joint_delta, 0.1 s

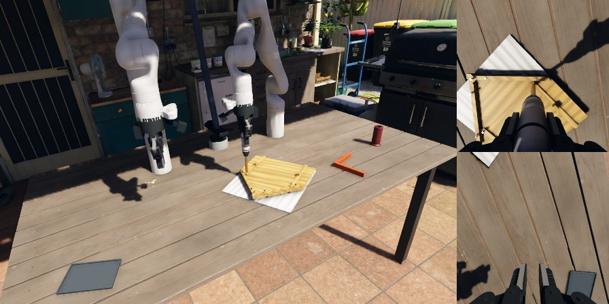R joints -5 14 7 102 -2 65 83, 439 -398 251, 0 0 -100, 94 -33 0, 14. L joints 67 29 22 92 -11 61 63, 352 -41 192, 1 1 -100, -97 25 -1, 32. Camera 1196 -535 641, -80 39 -46, 47 88 -7

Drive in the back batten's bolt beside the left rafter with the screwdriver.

L500500500501499498501468
